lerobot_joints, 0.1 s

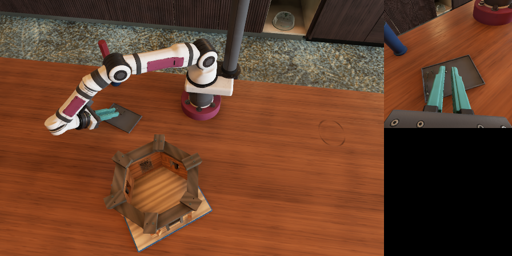R joints 57 72 56 -65 128 -53, 129 -338 62, -68 44 -59, 64 75 -17, 12. Camera 707 46 936, -53 -6 -85, -12 99 0
{"j1.pos": 56.6, "j2.pos": 71.9, "j3.pos": 56.2, "j4.pos": -65.5, "j5.pos": 128.5, "j6.pos": -52.6, "grip.pos": 15}

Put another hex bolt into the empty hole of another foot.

{"j1.pos": 57.2, "j2.pos": 73.7, "j3.pos": 55.9, "j4.pos": -65.7, "j5.pos": 126.8, "j6.pos": -60.3, "grip.pos": 15}
